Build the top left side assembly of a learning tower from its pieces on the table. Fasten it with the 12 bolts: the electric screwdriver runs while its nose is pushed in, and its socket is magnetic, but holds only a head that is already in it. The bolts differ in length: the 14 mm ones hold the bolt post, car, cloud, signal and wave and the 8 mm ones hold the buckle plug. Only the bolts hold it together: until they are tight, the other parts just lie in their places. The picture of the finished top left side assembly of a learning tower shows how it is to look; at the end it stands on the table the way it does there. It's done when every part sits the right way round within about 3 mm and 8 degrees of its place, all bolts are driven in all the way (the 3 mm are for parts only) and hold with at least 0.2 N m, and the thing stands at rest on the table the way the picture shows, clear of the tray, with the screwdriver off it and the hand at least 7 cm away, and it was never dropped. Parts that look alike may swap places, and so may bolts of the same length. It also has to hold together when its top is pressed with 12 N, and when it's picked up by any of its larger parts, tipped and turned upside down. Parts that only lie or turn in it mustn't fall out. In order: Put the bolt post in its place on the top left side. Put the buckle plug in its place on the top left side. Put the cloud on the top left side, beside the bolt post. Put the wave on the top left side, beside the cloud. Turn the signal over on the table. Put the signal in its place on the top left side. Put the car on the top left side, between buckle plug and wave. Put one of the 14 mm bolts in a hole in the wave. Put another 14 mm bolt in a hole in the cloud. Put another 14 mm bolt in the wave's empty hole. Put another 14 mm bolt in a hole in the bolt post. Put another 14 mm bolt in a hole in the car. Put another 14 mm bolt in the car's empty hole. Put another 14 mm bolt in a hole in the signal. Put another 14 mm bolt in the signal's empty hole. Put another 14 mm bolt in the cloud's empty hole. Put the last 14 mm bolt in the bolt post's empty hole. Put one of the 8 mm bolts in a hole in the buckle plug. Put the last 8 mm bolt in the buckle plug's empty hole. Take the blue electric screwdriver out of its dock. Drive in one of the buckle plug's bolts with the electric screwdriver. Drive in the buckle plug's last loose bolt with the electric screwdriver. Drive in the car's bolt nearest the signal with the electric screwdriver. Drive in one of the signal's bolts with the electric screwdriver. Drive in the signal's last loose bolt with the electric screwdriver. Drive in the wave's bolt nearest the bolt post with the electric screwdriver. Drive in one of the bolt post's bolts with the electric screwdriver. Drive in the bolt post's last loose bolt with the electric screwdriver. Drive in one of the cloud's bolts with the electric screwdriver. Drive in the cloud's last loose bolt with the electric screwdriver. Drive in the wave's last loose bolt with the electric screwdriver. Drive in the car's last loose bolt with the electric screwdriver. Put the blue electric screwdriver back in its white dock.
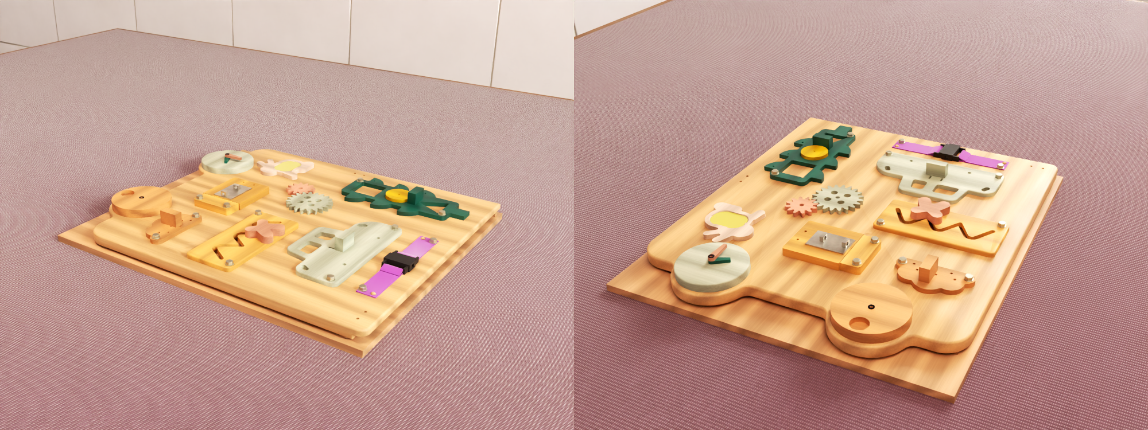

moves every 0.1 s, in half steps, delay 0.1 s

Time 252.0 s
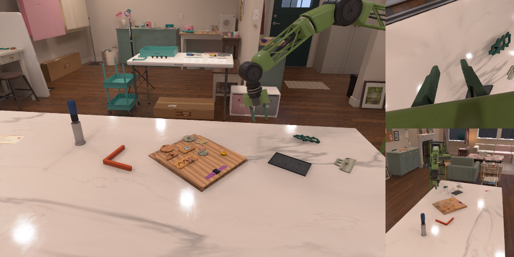C527 R588632526535594496593465493047e661510548

R549508476471442478500
R549506476468442478500
R550504478467444479500
R550506481464446479500
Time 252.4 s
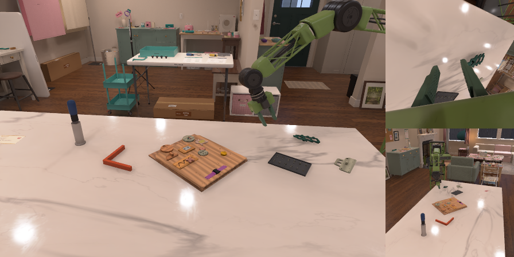C527 R599633521552585494579455541047e661516545

R552504480463446477500
R550504478460448476500
R549502476457450479500
R549502479454452478500
